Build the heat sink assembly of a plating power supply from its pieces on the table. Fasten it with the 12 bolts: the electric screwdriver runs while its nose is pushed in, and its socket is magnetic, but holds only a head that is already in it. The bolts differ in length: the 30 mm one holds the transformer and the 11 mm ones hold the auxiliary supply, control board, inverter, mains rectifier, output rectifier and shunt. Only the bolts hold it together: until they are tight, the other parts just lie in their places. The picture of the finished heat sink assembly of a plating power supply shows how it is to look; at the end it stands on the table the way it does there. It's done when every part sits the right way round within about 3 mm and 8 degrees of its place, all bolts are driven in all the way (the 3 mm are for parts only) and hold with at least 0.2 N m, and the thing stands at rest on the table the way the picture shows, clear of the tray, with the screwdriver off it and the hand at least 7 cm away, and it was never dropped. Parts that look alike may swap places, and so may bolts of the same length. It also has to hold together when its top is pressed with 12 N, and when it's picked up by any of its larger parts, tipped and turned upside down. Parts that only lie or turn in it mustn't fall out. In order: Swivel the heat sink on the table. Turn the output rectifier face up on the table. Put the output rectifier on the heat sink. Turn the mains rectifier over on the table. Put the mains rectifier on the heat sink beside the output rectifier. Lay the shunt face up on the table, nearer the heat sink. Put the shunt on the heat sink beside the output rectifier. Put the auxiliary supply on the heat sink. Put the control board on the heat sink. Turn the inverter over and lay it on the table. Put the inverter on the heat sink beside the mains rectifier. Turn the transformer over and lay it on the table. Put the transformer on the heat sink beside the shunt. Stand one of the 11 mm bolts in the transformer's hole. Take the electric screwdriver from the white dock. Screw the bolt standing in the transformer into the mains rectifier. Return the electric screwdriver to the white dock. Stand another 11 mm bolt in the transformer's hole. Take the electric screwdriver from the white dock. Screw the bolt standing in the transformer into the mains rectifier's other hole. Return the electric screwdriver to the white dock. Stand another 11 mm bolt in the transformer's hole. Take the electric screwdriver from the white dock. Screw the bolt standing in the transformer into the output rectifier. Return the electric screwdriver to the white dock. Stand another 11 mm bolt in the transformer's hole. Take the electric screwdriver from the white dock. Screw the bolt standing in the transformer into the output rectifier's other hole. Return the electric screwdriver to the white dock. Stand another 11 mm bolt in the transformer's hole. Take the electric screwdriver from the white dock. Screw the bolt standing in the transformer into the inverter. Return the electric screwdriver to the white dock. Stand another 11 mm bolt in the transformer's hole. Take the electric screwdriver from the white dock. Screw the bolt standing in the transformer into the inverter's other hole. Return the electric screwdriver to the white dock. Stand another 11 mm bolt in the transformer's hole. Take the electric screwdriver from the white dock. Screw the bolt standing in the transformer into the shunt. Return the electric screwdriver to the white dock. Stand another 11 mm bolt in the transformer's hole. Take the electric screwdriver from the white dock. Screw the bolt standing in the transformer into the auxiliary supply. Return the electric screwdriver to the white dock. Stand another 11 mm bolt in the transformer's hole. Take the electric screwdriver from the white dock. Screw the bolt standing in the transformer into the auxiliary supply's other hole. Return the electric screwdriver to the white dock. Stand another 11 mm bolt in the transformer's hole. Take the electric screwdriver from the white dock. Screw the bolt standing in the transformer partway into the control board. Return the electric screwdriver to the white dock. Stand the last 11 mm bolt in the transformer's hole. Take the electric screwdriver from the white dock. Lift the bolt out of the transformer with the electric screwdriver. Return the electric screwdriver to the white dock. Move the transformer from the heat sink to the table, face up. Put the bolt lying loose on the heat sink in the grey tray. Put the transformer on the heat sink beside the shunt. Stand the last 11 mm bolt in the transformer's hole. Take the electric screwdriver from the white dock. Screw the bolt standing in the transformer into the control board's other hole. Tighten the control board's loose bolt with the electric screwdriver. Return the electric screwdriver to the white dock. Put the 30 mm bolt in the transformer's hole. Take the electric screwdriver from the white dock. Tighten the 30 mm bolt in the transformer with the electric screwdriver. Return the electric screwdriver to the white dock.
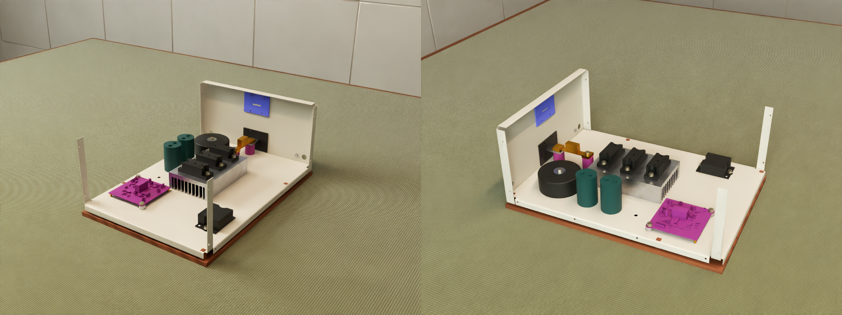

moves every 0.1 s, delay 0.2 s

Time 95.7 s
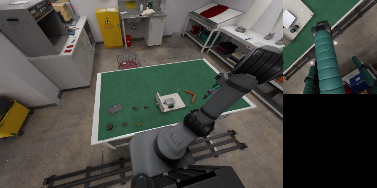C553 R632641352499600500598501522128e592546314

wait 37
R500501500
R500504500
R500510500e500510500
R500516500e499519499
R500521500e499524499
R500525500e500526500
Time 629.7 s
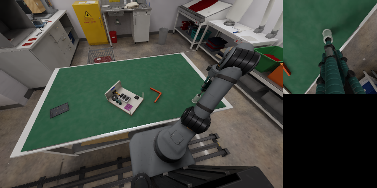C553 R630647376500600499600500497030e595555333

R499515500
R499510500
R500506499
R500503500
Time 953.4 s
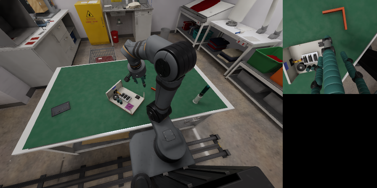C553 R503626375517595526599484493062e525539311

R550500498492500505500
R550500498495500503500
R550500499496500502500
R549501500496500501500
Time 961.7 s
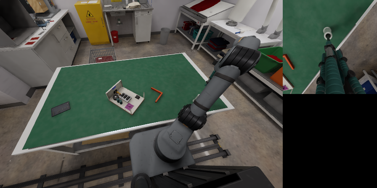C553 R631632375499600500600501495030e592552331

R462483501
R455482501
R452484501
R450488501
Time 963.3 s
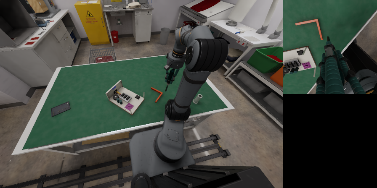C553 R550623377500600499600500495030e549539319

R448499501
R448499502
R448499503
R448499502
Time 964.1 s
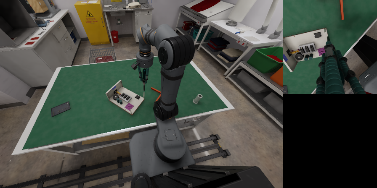C553 R505622378501600499600499495030e529540325

R448499502
R448500502
R449502503
R451505503
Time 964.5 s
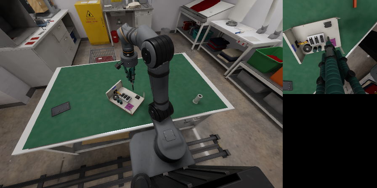C553 R482622379501600499600499495030e515543330

R453511502
R456519501
R460526501
R462531502
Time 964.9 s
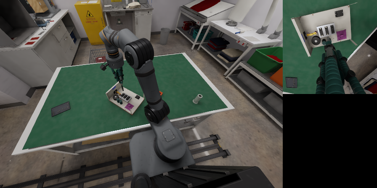C553 R460626380501600499600498495030e500548336

R466532502
R472529502
R481522501
R491514501
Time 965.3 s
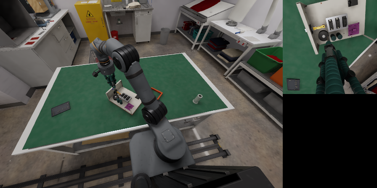C553 R444640380502600499600498495030e486555340

R497507501
hold
hold
hold
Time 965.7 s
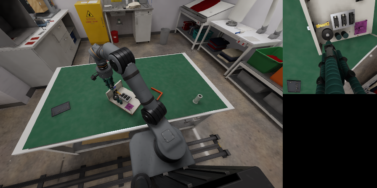C553 R440646380501600500600499495030e481559341

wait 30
R500500500
R501501500
R501502500
R501503501
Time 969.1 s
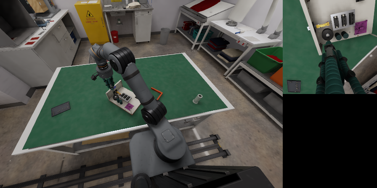C553 R440646381501600500600499495030e482559342

R502504501
R502504501500500501500
R501503501
R501501501
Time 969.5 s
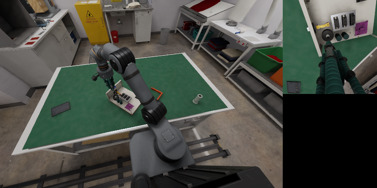C553 R441648381501600500600499495030e482559342

R501501501
hold
R501500500
R500500500
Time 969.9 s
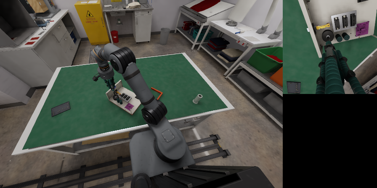C553 R441649381500600500600500495030e482559342

R500501500
hold
R500500499
R500499500
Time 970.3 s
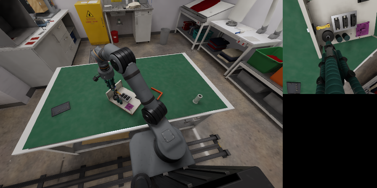C553 R441650382500600500600500495030e482560343

hold
R500499500
hold
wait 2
R500500500
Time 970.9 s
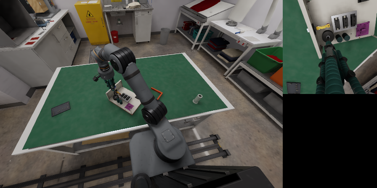C553 R441650382500600500600500495030e482560343

R500502500
R500505499
hold
hold
hold
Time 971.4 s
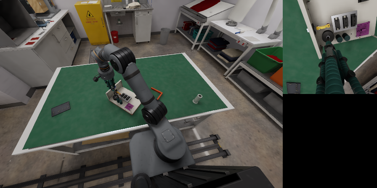C553 R441651382500600500600500495030e482560343

hold
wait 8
R500501501
R500500500
R500498500
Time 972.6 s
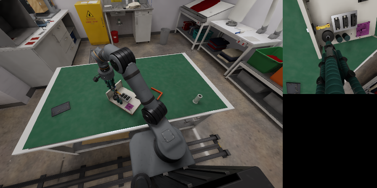C553 R441651381500600500600500495030e482560343

R499496500
R499491499
R501488498
R507482497
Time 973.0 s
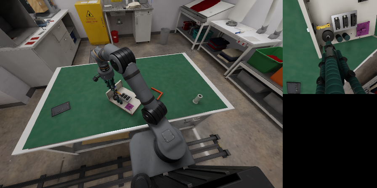C553 R441650381500600500600500495030e482560342

R514477495
R525476492
R534478488
R540487486
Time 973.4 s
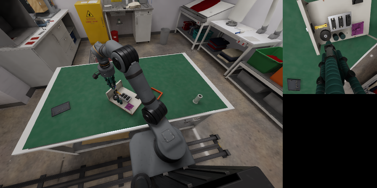C553 R445641380500600500600500495030e486556340

R541498486
R536508488
R528513491
R517512494
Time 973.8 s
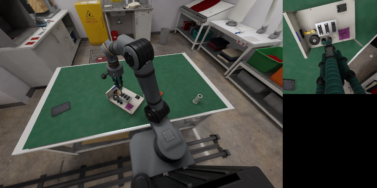C553 R462638374499600501600501495030e499547333

R507508497
hold
hold
R500499500
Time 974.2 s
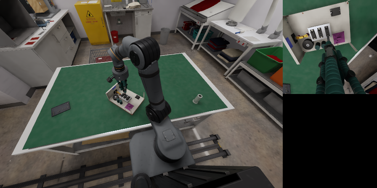C553 R468643372500600500600500495030e504545332

hold
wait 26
R501500499
R501501499
R501502498499501500500
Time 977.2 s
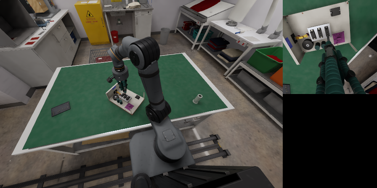C553 R468643372500600500600500495030e504545332

R501503498
R501503499500500500500
R501502500
R500501500
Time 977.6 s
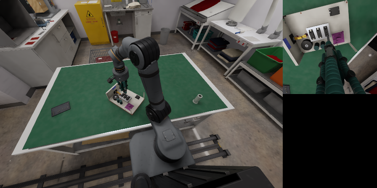C553 R469644371500600499600500495030e504545332

R500501500
hold
R500500499
R500500500
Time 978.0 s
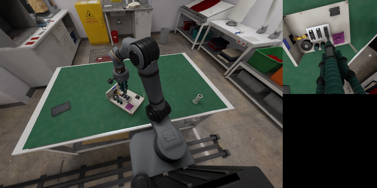C553 R469645371500600499600500495030e504545332

R500500500
R500500500
R500501500
hold
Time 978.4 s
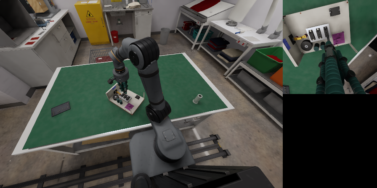C553 R469646371500600499600500495030e504546333

hold
R501500500
R501501500
R500499500
hold
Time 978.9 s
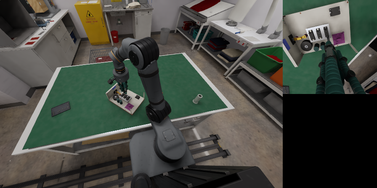C553 R469646371500600499600500495030e504546333

hold
hold
hold
hold
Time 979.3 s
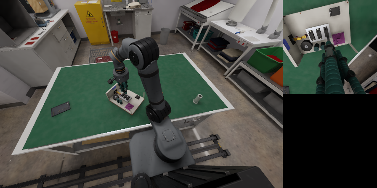C553 R469646371500600499600500495030e504546333

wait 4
R500497500
hold
R499498501
R499499502
hold
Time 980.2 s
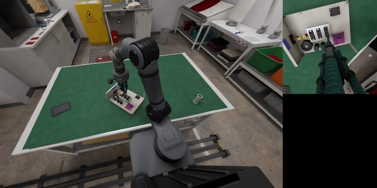C553 R469646371500600499600500495030e504546333

hold
hold
hold
hold
R500500500
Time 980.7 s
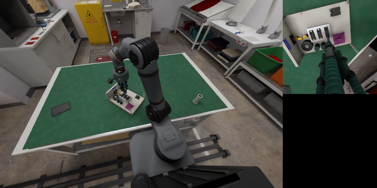C553 R469646372500600499600500495030e504546333

hold
R500501500
R500501500
hold
R500500500
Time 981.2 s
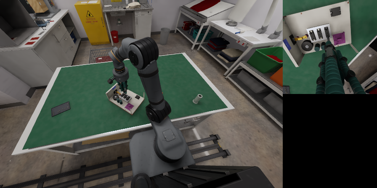C553 R469646372500600499600500495030e503546333

R500501500
hold
R500499500
hold
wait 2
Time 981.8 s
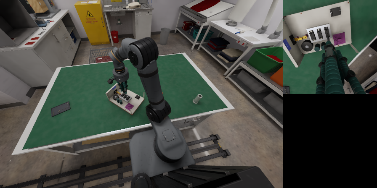C553 R468646372500600499600500495030e503546333

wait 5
R500498499
R500497499
R500497499
hold
hold
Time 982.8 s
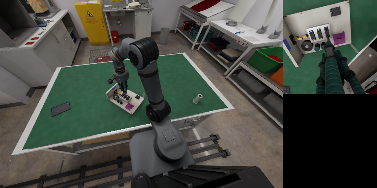C553 R469646372500600499600500495030e503546333

R501499499
hold
R500499500
hold
hold
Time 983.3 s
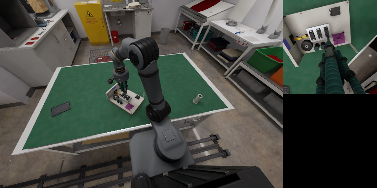C553 R469646372500600499600500495030e504546333

hold
R500500499
hold
R500500500
R500500500
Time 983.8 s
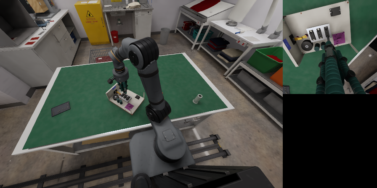C553 R469646372500600499600500495030e504546333

hold
R501501500
hold
R500501500
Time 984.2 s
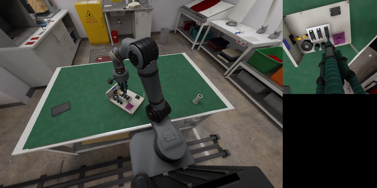C553 R469646372500600499600500495030e503546333

hold
R500500500
R500500500
hold
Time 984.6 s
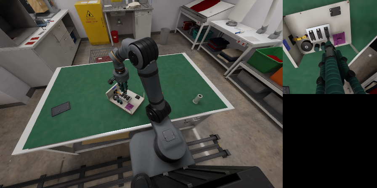C553 R469647372500600499600500495030e503546333

R500500500
R500501500
hold
R500500499
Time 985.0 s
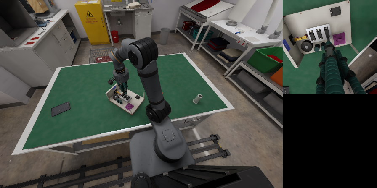C553 R469648372500600499600500495030e503546333

R500500499
R500499500
R500499500
hold
